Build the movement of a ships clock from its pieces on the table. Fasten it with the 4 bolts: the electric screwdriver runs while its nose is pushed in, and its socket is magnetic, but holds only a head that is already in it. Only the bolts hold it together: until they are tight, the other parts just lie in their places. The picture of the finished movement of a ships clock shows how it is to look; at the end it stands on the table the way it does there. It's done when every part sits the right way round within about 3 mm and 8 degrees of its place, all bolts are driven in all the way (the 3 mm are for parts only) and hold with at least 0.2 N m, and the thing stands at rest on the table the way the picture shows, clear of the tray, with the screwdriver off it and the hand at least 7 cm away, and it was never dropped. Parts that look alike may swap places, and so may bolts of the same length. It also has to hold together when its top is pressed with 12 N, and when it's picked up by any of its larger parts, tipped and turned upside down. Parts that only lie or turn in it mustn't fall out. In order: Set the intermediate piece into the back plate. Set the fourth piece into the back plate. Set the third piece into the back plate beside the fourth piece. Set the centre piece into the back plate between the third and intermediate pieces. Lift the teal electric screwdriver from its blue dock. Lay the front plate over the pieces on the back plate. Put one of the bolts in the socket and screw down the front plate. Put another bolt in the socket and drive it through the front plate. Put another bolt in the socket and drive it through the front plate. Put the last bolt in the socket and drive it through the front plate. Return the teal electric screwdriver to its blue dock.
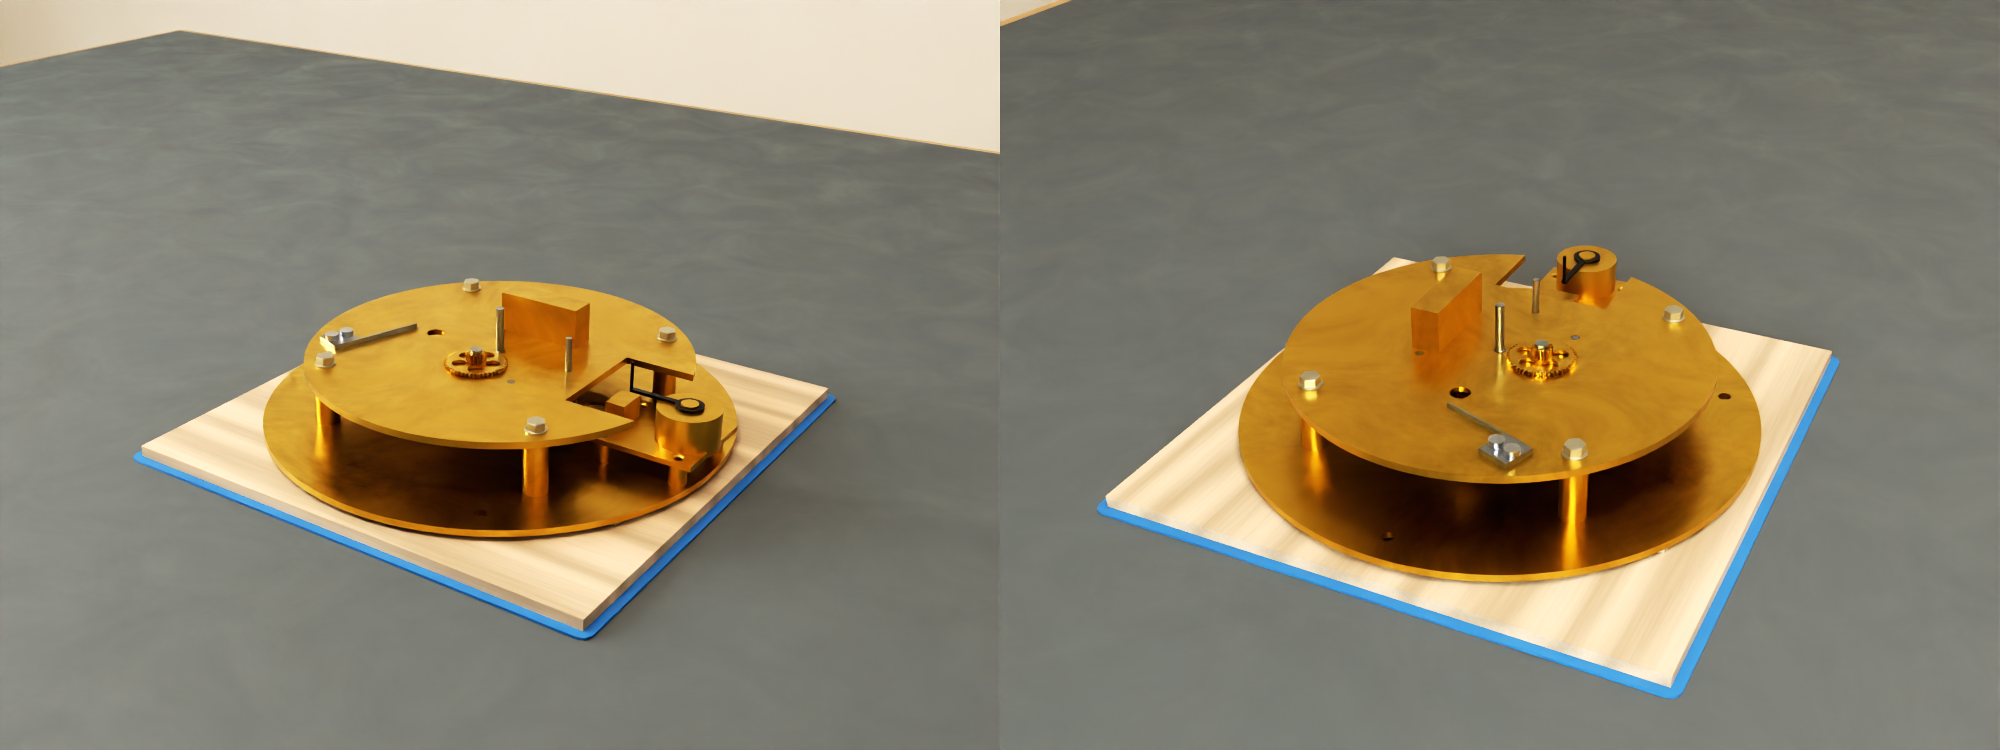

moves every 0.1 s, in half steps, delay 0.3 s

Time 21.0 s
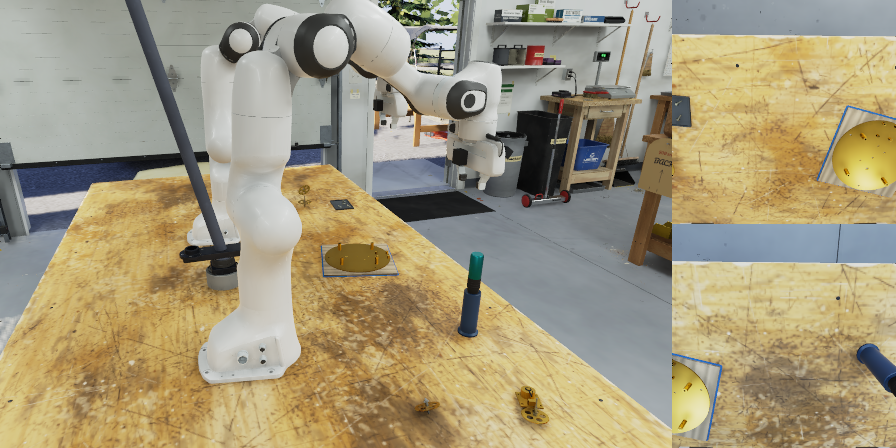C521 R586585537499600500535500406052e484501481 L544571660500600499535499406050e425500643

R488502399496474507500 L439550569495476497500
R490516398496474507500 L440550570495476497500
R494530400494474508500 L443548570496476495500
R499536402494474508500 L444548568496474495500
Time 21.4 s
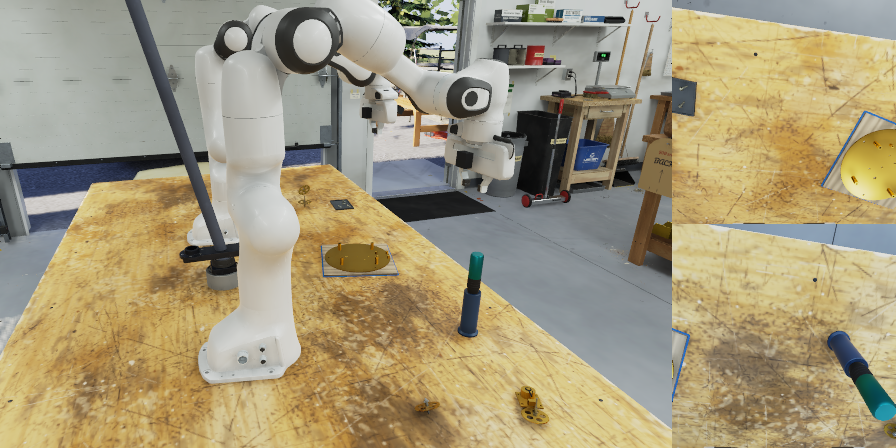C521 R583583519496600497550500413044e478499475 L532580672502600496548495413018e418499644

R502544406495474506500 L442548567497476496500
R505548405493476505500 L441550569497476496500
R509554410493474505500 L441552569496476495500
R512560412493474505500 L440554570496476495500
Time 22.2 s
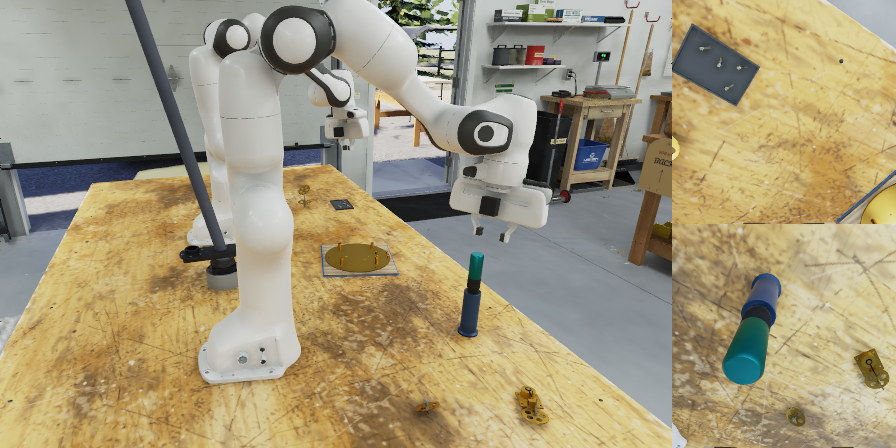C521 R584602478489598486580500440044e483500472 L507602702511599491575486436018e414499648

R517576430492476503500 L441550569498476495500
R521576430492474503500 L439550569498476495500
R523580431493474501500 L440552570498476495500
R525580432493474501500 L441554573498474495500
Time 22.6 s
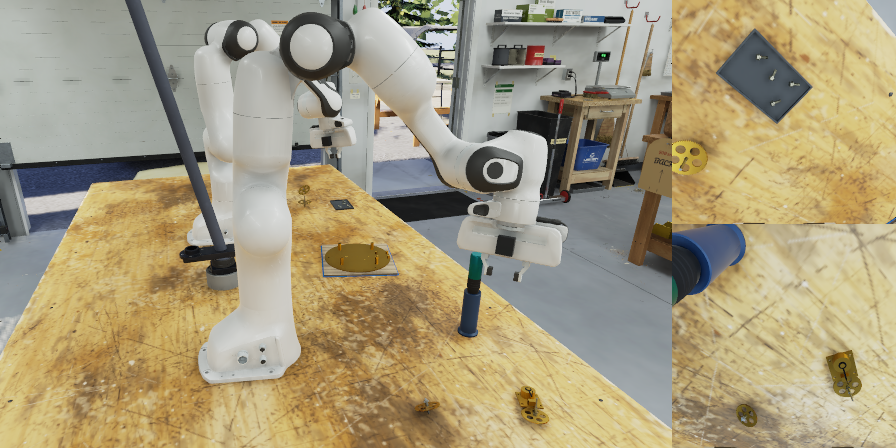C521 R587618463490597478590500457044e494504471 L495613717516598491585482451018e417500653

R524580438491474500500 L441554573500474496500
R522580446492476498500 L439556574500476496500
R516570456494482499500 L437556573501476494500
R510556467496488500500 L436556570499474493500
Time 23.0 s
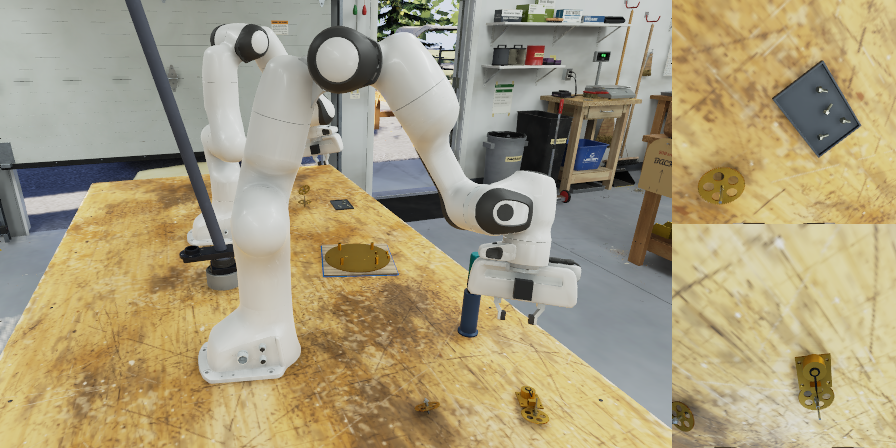C521 R592635448493596471597500476044e508511470 L482624733522597493592477468018e424503660

R507536479 L441554566500476496500
R500526487499498497500 L451552560500478496500
R501512494 L463548549500482496500
L474546536501488498500
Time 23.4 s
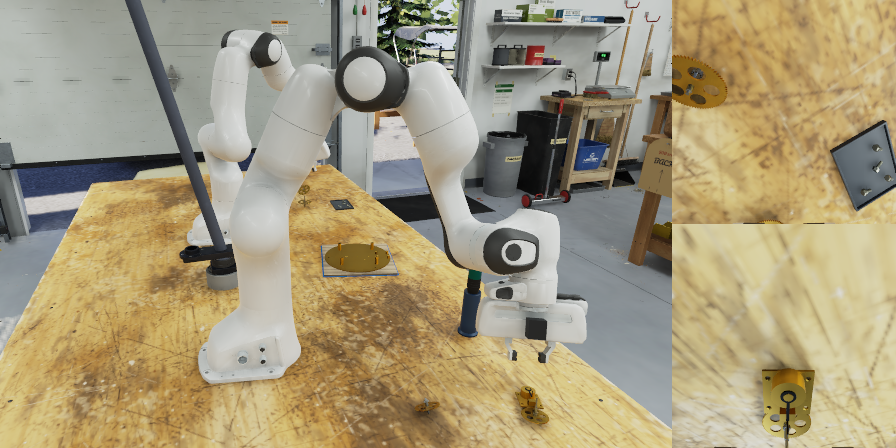C521 R595648439496594467599500488044e517518469 L469636748527596497595473486018e431509671

R502500501 L490534519501494498500
L496522507
L501510503
hold
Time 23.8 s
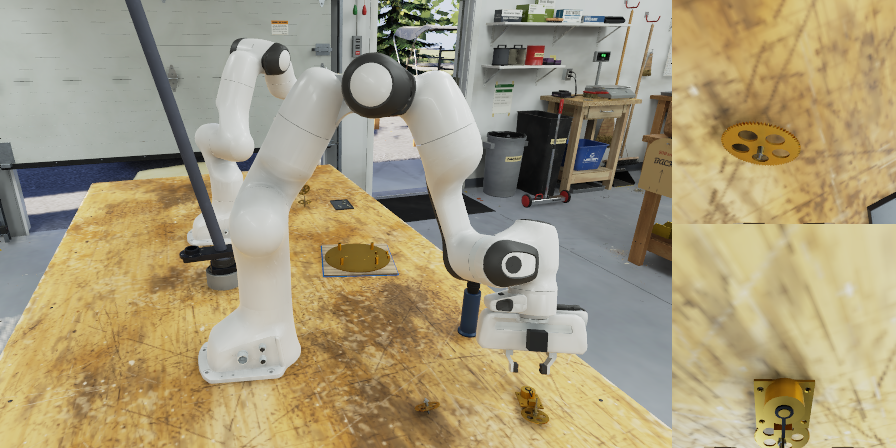C521 R595651438497594466599499489044e518519469 L462647757530596499595470496018e435515680

hold
hold
hold
hold
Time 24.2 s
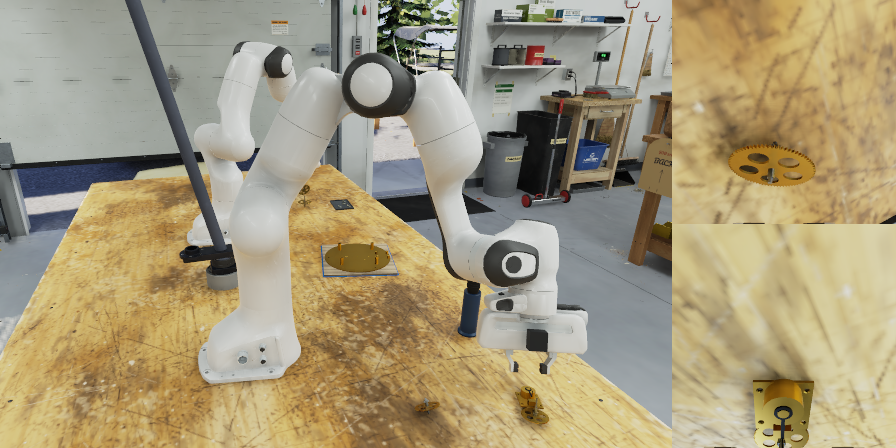C521 R595651438497594466599499488044e518519469 L462649758530595500595470497018e435516681

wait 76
R500502500
R499506497 L500504500500502500500
R500510496 L498510499499504497500
R500518491500502500500 L498520499496510495500
R500524487500504500500 L499524502496512495500
R498528486500504500500 L502526501496512495500
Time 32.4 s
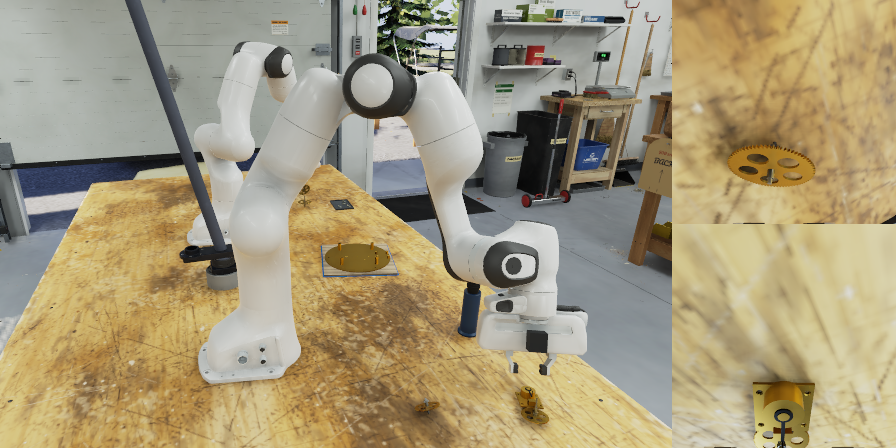C521 R595652438497594466599499488044e519520469 L462650758531595499595469496018e435516682

R498526487500504500500 L501524498496510495500
R498522490 L503520499497506496500
R497518492 L502516501
R500510496 L502510501
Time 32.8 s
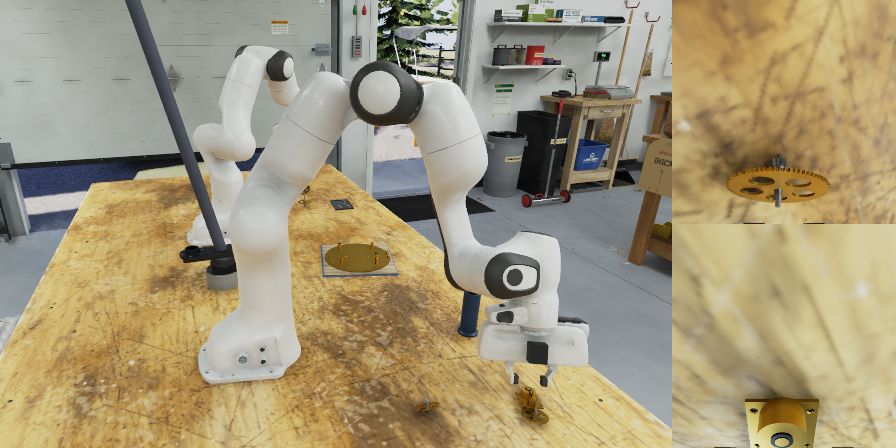C521 R595657435496594466599499486044e522523468 L462655758533594493593466488018e436520686

R499508497 L500506500
hold
R498502499 L501502498
hold
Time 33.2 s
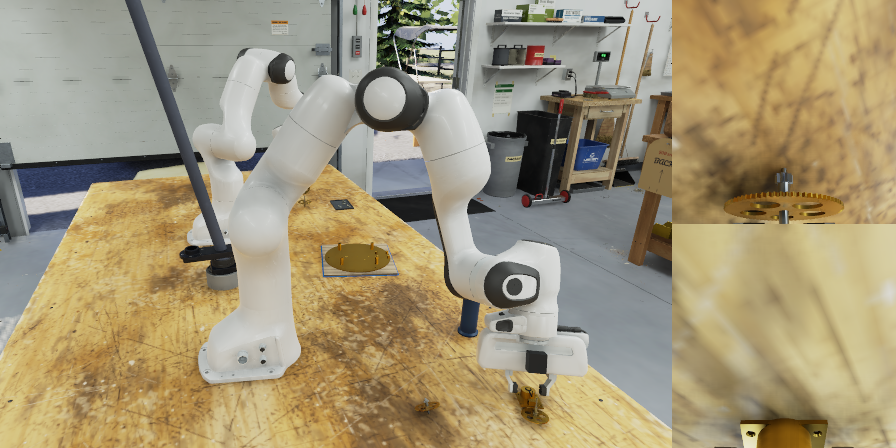C521 R595660434496594466599499485044e524525468 L462658758534594492593465488018e437521688

R500500500500500500460 L500502500500502500482
R500500500500500500460
R500500500500500500460 L500500500500500500500
hold
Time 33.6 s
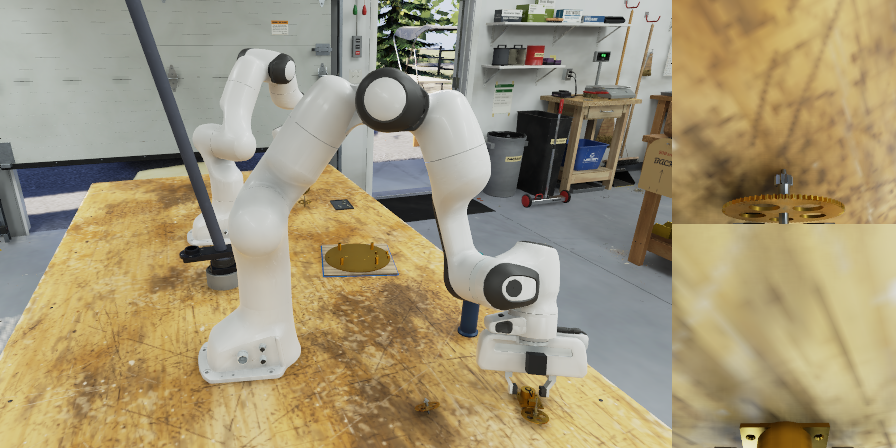C521 R595660433496594466599499485044e524525468 L462658758534594492593465487018e437522688

R500500500500500500471
hold
hold
hold
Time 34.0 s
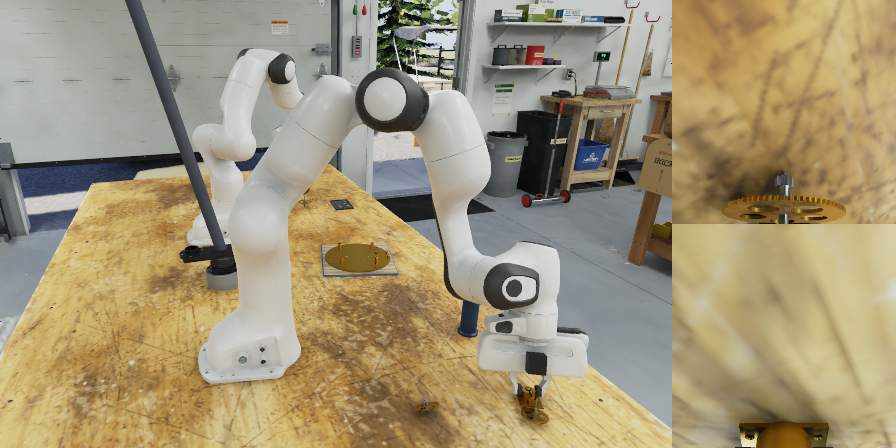C521 R595660433496594466599499485026e524525468 L462658758534594492593465487004e437522688

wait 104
R500498500
R501490503
R504480505
R511468513500504500500
R519462524500508500500
R529452540500510500500
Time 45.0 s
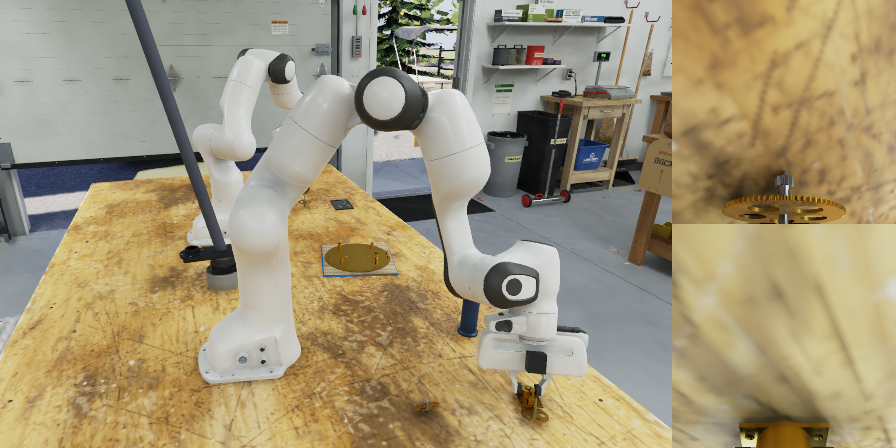C521 R595659434496594466599499485026e523524468 L462658758534594492593465487004e437522688

R535448554502514501500
R542446567503516499500
R545446578503518499500
R543448581503520499500
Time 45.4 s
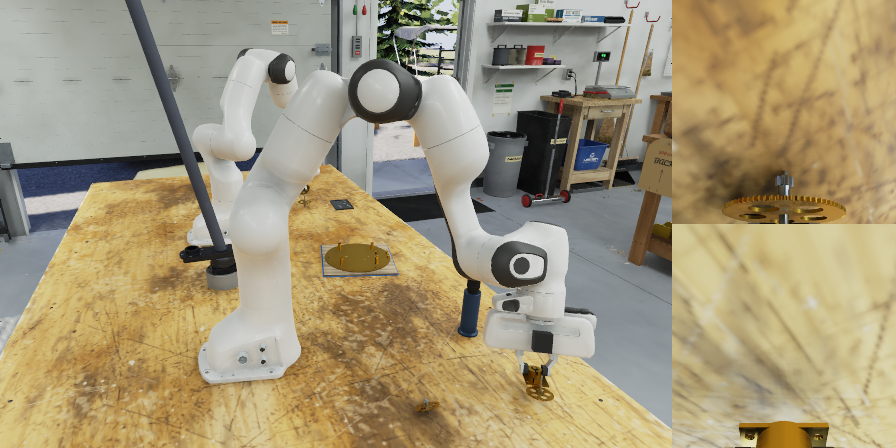C521 R600649442494594468597499477026e520521470 L462658758534594492593465487004e437522688

R539450586503518499500
R530456593500518500500
R527460600500518500500
R524466596503518499500
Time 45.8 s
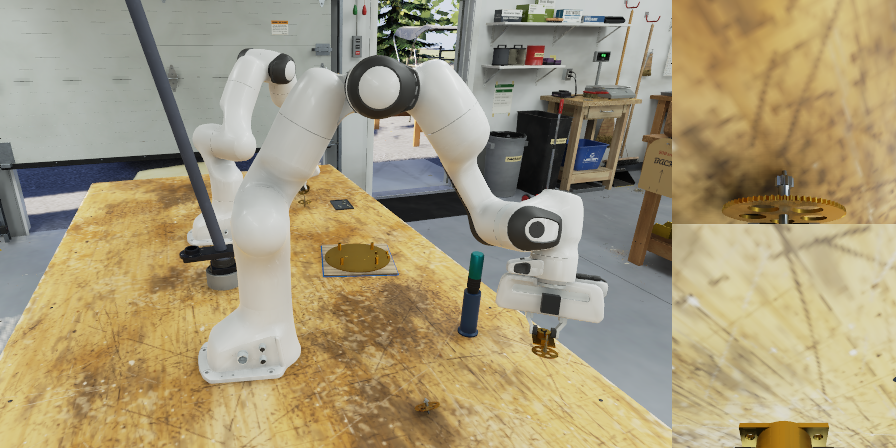C521 R609638459490595471593499464026e518520475 L462658758534594492593465487004e437522688

R523470593503518499500
R520470596503518499500
R514472598503518499500 L500500500
R508474597503520499500
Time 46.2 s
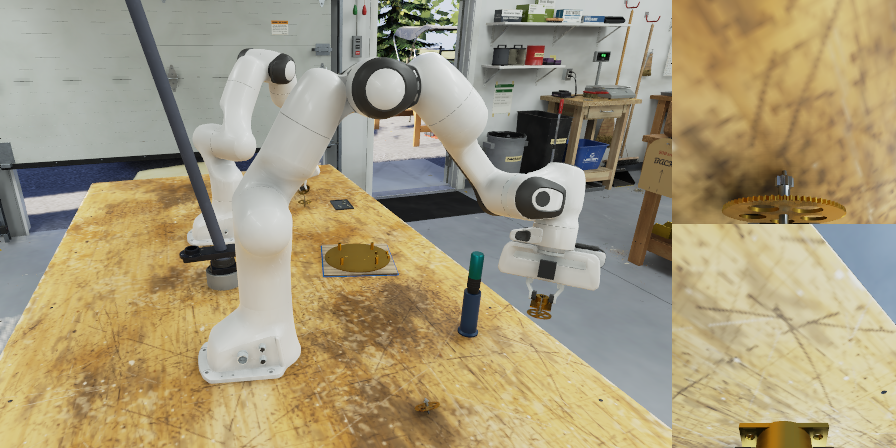C521 R615631480486596474587499451026e519521481 L462658758534594492593465487004e437522688

R499480601503520499500
R494482598501518498500
R492482597501518498500
R489484598503518499500
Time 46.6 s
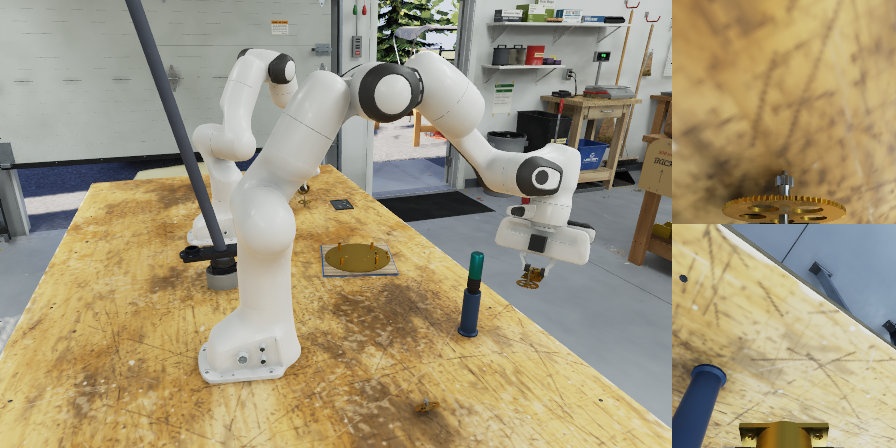C521 R616625501483596478579500438026e520523487 L462658758534594492593465487004e437522688

R484488600503518499500
R473492594503518499500
R462494593503518499500
R454500591504518497500
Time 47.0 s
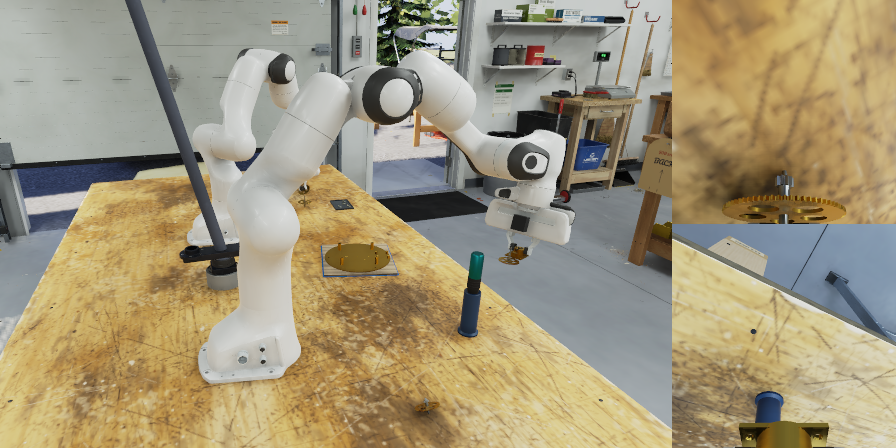C521 R614622522482597482569500428026e519525493 L462658758534594492593465487004e437522688

R449504593501518498500
R447504592501518498500
R445504588503518499500
R441508582503518499500
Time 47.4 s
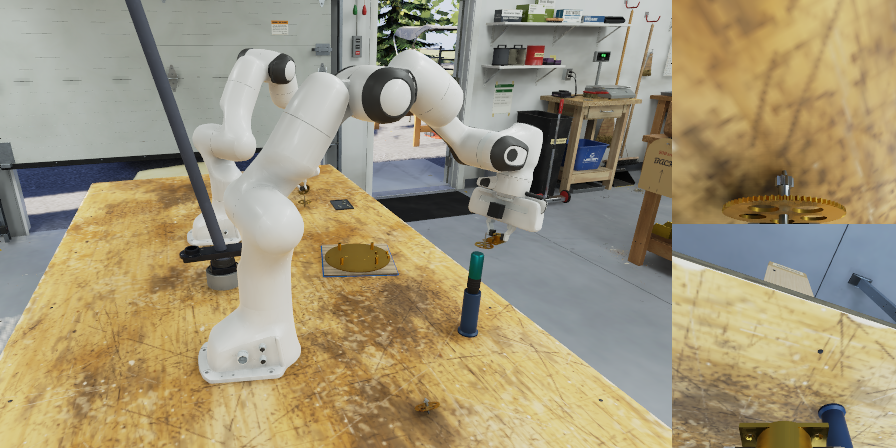C521 R604622542481597486558500419026e516525498 L462658758534594492593465487004e437522688

R439514574501518498500
R433518567502518496500
R430520560504518497500
R422520558503518499500
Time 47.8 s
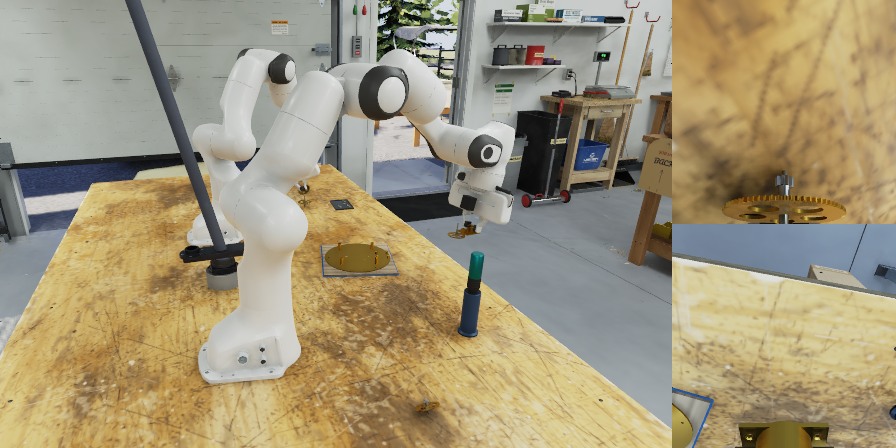C521 R592624560480597490546500411026e512524503 L462658758534594492593465487004e437522688

R415522555501518498500
R411524553502518496500
R414530548501518498500
R416536544501518498500
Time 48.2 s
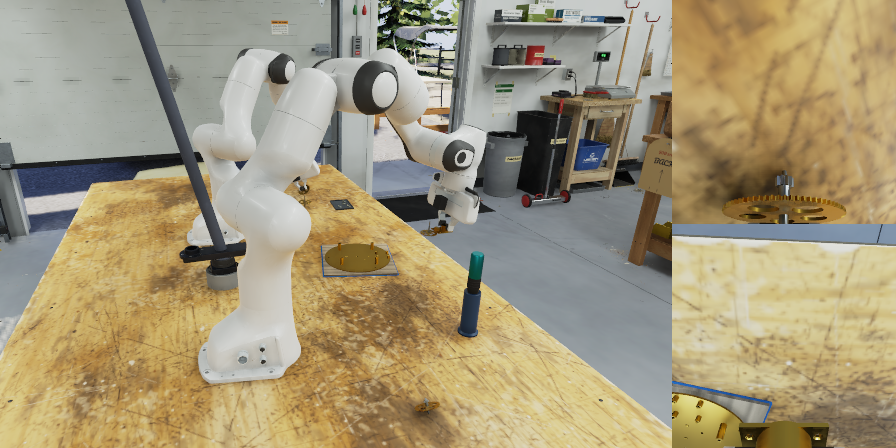C521 R575629573481598494532501405026e506521506 L462658758534594492593465487004e437522688

R416540544501518498500
R417542542501518498500
R421544538501518498500
R434546531501514498500
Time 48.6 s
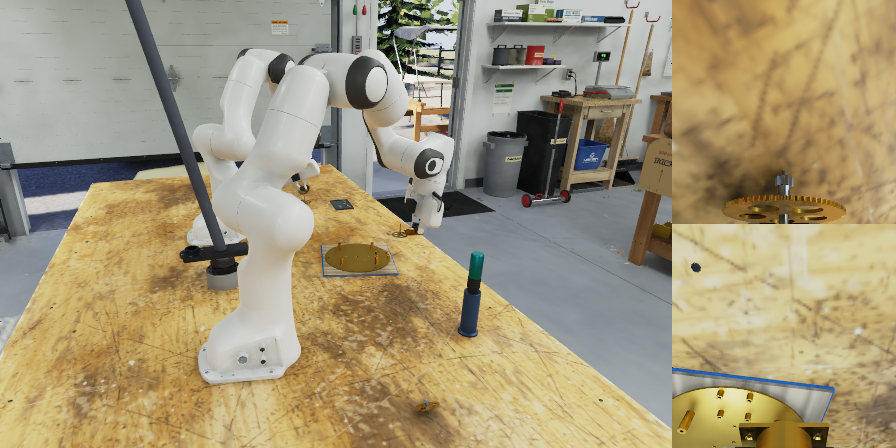C521 R557636583482598497519501402026e501519510 L462658758534594492593465487004e437522688

R448546522501510498500
R467542512501506498500
R481538506500504500500e498516521
R496528503
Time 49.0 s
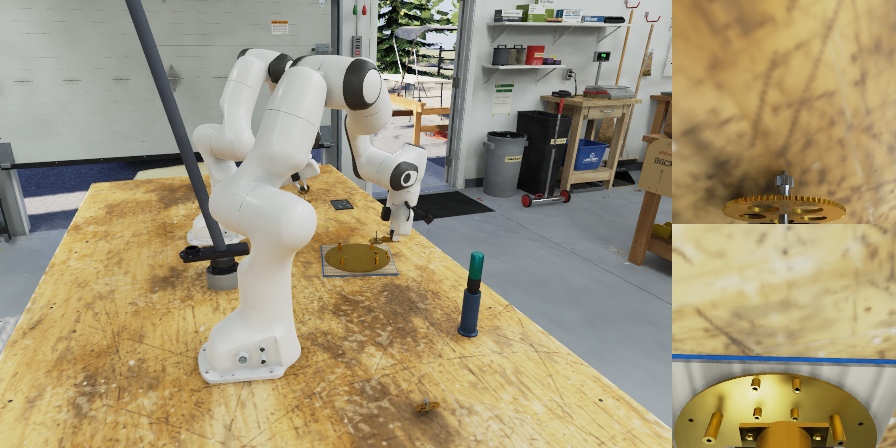C521 R543646589483599499507501400026e498521515 L462658758534594492593465487004e437522688

R501518503
R504508502
hold
hold
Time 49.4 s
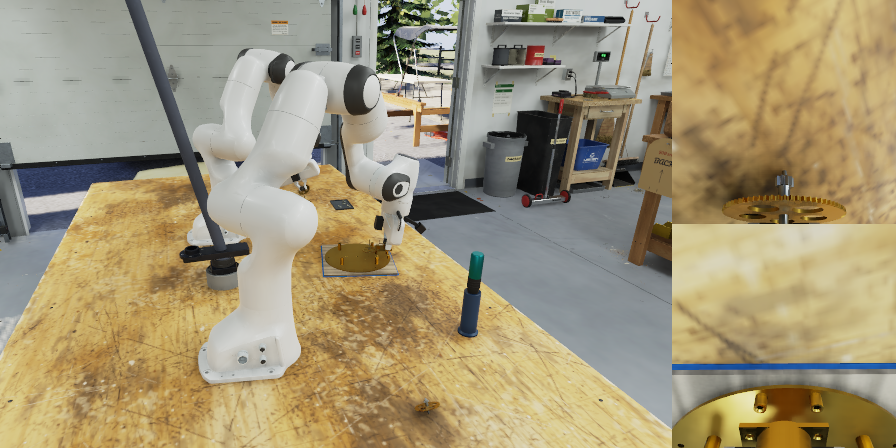C521 R540653590483599500505501400026e498524518 L462658758534594492593465487004e437522688

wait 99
R498502499
R496504498
R495506497
R495506497
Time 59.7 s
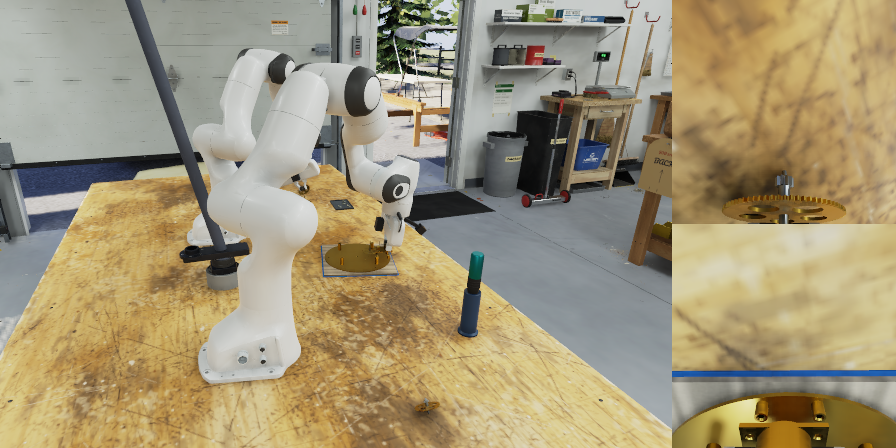C521 R541653590483599500506501400026e499525519 L462658758534594492593465487004e437522688

R497506496
R497504496
R499502497499500502500
hold
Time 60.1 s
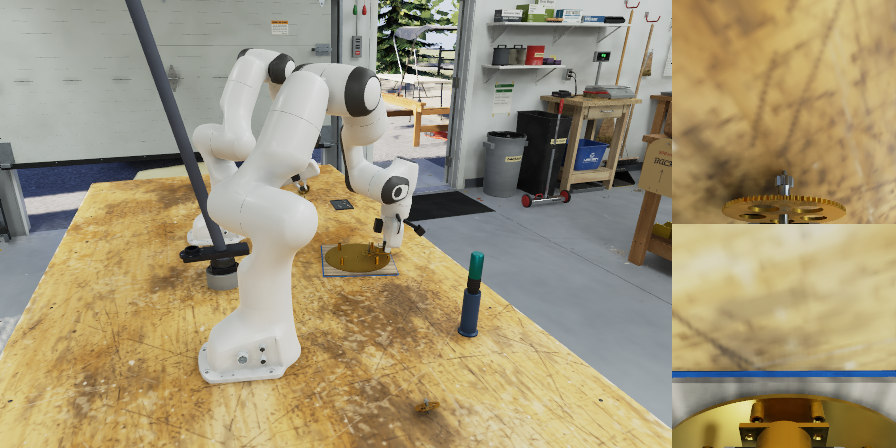C521 R540655590483599500506501400026e499525519 L462658758534594492593465487004e437522688

R500502500
R500502500
hold
hold
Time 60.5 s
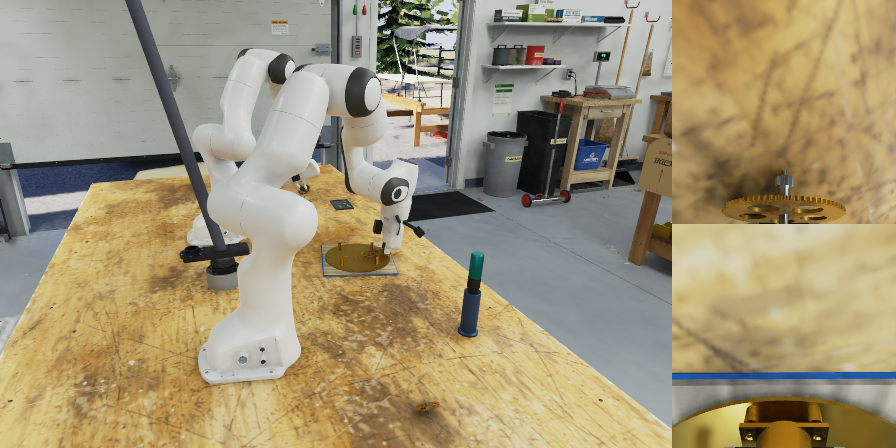C521 R539655589483598499506500400026e499525519 L462658758534594492593465487004e437522688

R499500502
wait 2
R501500503
R502500501
R501500498
hold
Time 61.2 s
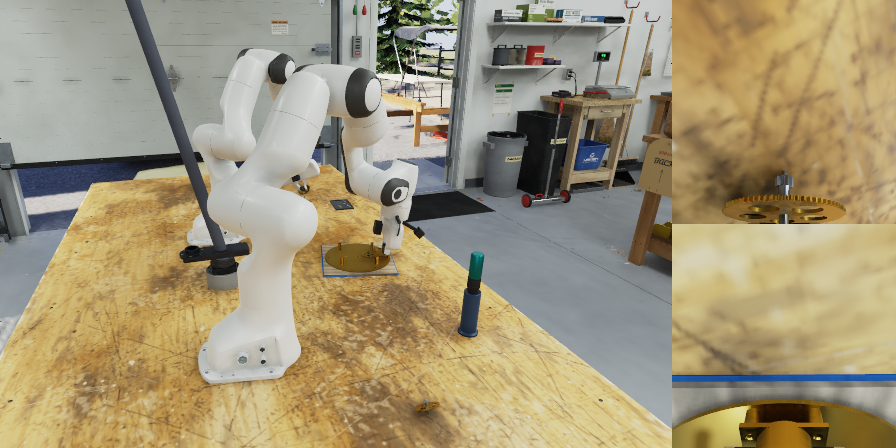C521 R539656590483598499506500400026e499526519 L462658758534594492593465487004e437522688

R498500499
hold
R500502500
hold
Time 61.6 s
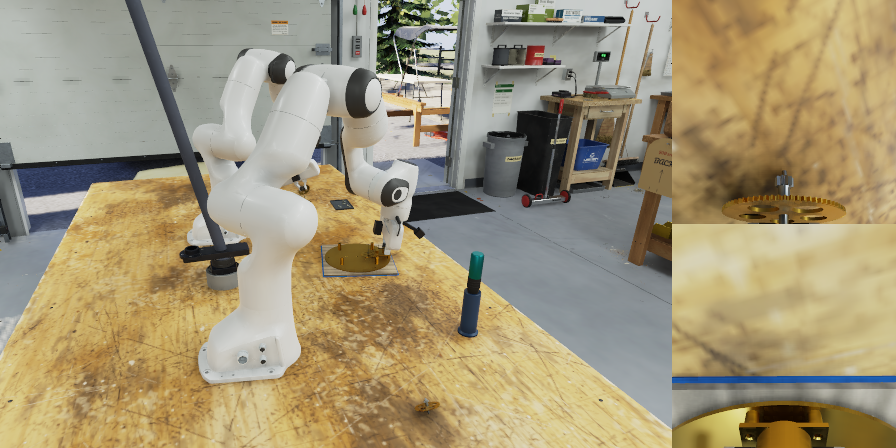C521 R539656589483598500505500400026e499526519 L462658758534594492593465487004e437522688

hold
R499500502
hold
hold
R500500500
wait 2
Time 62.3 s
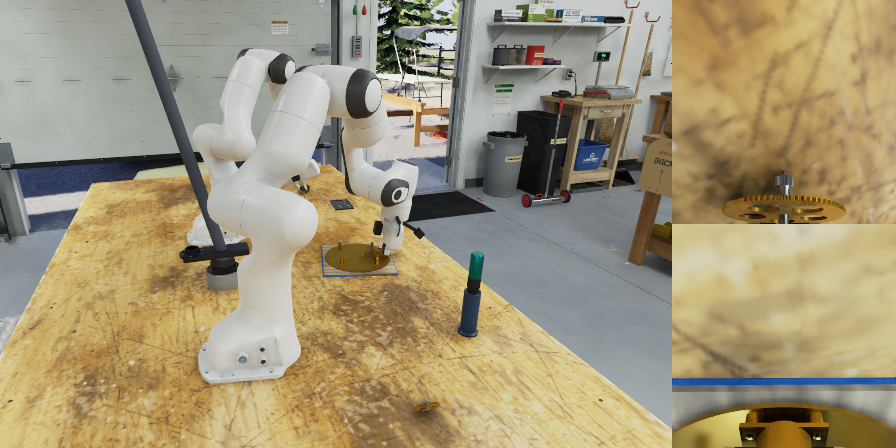C521 R539656590482598499506500400026e499526519 L462658758534594492593465487004e437522688

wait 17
R500500500500500500509
hold
hold
hold
R500500500500500500515
hold
R500500500500500500488
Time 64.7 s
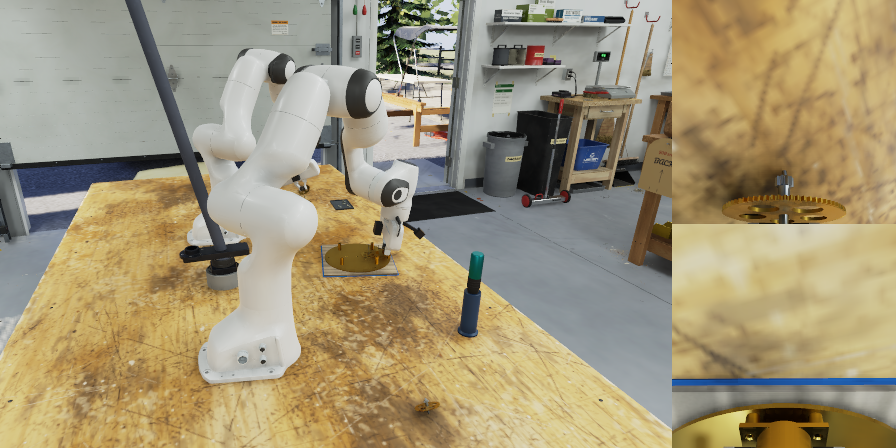C521 R539656590482598499506500400026e499526519 L462658758534594492593465487004e437522688

hold
hold
hold
R500500500500500500504
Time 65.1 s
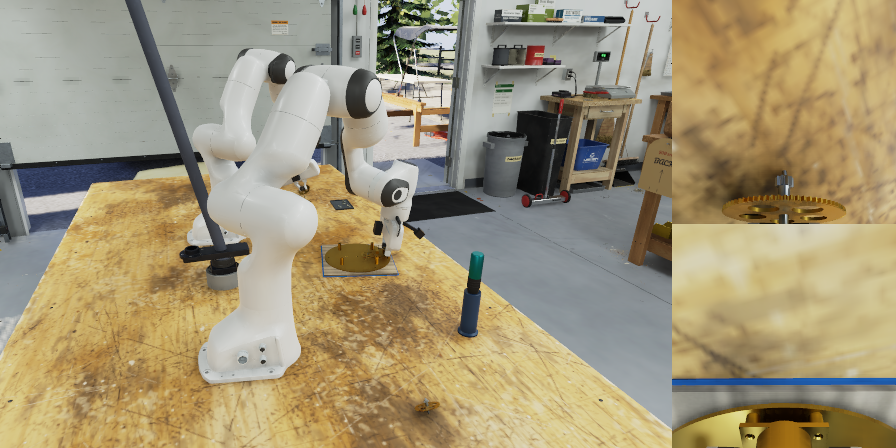C521 R539656590482598499506500400041e499526519 L462658758534594492593465487004e437522688

hold
hold
hold
hold
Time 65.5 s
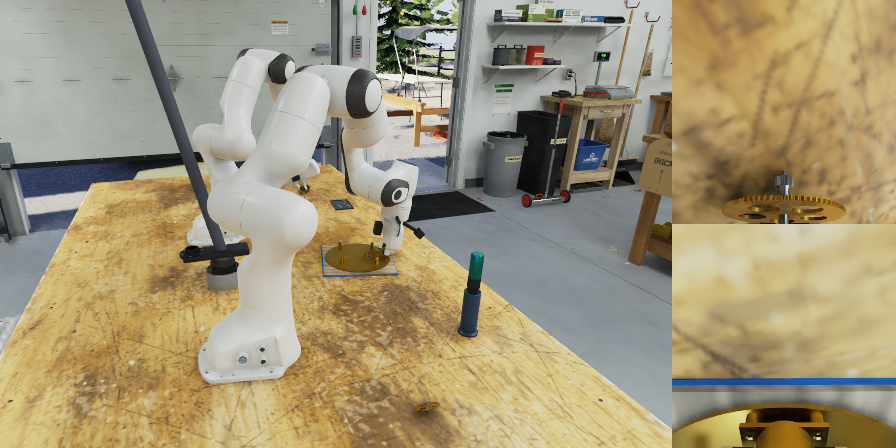C521 R539656590482598499506500400031e499526519 L462658758534594492593465487004e437522688

R500496500
R500490500500500500507
R500478500
R501470498
R503464499
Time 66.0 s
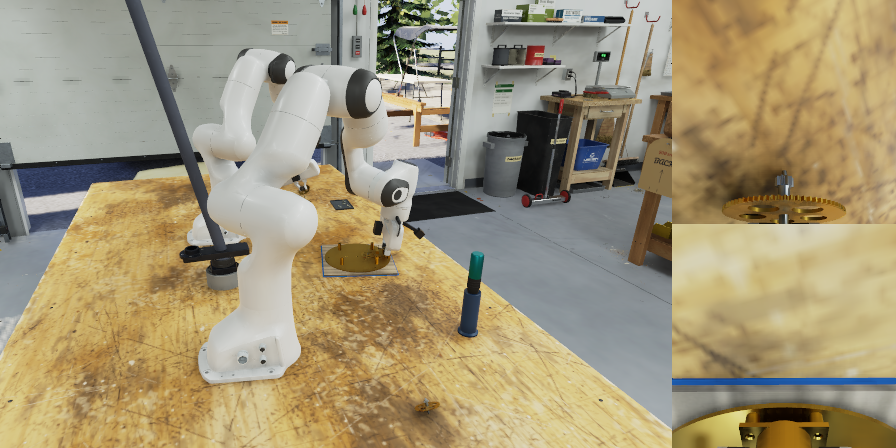C521 R539656590482598499506500400038e499525519 L462658758534594492593465487004e437522688

R501466498
R500472500
R500482500
R500490500
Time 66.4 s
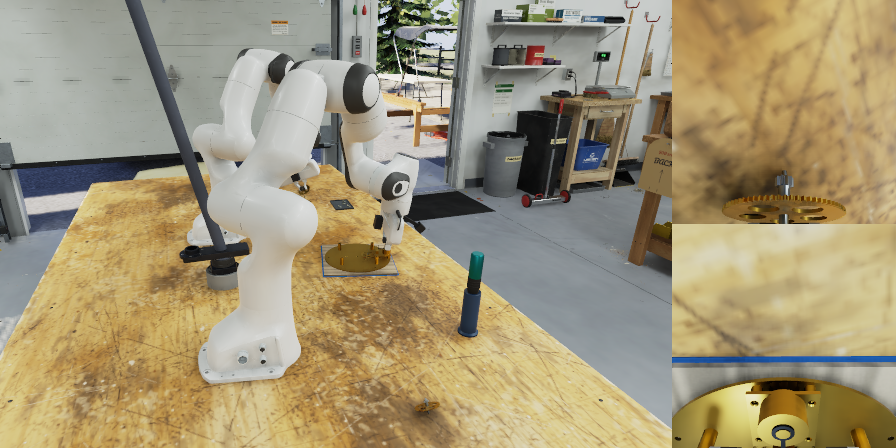C521 R540649589483598499506500400039e497522516 L462658758534594492593465487004e437522688

hold
hold
hold
hold
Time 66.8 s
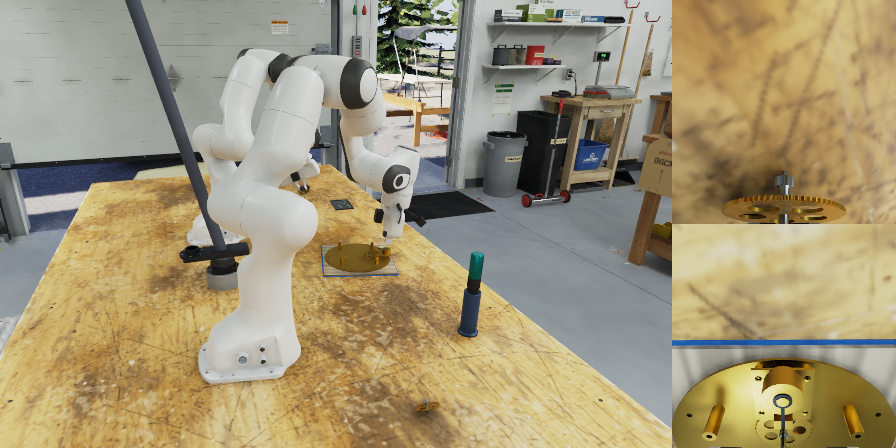C521 R540646589482598499506500400039e496520515 L462658758534594492593465487004e437522688

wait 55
R500498500
R502492496
R505482487501500498531 L500496500
R512472473501504498500 L503490499
R517466455499506497500 L505482494499504502500
R524464429499508497500 L515476481498514504500
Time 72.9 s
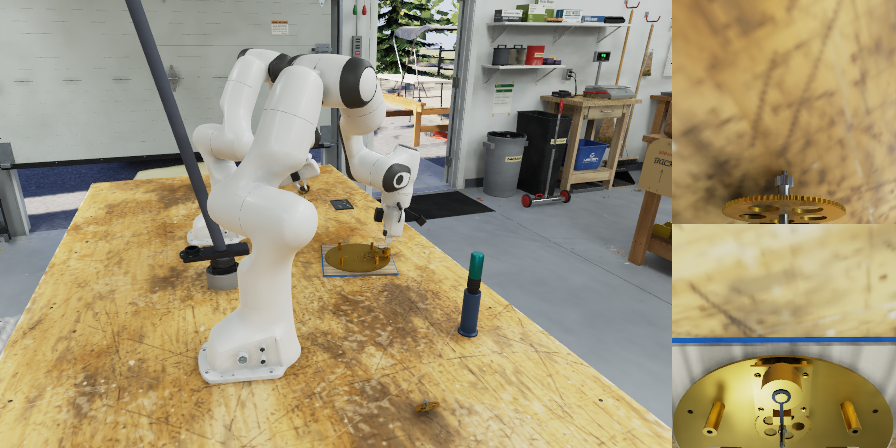C521 R540644588483599499506500400039e495519514 L462658758534594492593465487004e437521688

R529464411499508497500 L526472464495526504500
R530466400499510497500 L538474445494540508500
R522470401499510497500 L548480430491552513500
R522472401499510497500 L558488420490560515500
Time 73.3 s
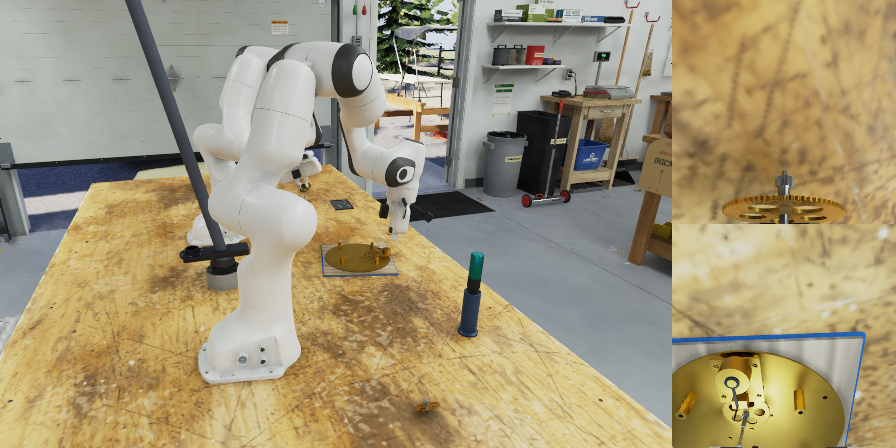C521 R545636574485599501500501400051e492512504 L465653754531594488592467478004e436518684

R522474401498510499500 L562494417492566516500
R523476399498510499500 L559496413493568517500
R522478398499510497500 L555494412497568519500
R517478398499510497500 L553494412499566520500
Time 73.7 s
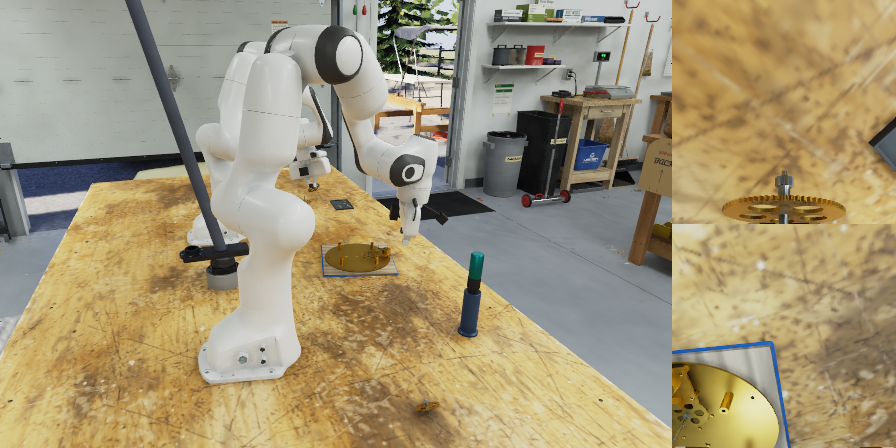C521 R550630553487599502493501400070e487505492 L477650737512595472578473443004e440515677

R511478397497512496500 L553496412500566521500
R506478395497512496500 L550496413503566520500
R504480394499510497500 L548492412505566516500
R503484395498510499500 L549490411507566517500
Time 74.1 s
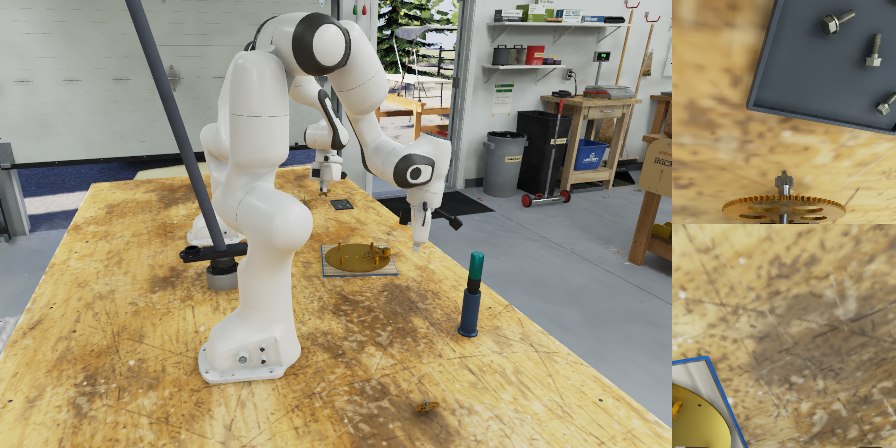C521 R553625531490599502485501401070e481501481 L488649719484595472543482412004e445514669

R500486396496510498500 L549488411510568516500
R497488394497510496500 L549492411512568515500
R493488393499510497500 L547494410514566512500
R490492393499510497500 L544494408515566510500
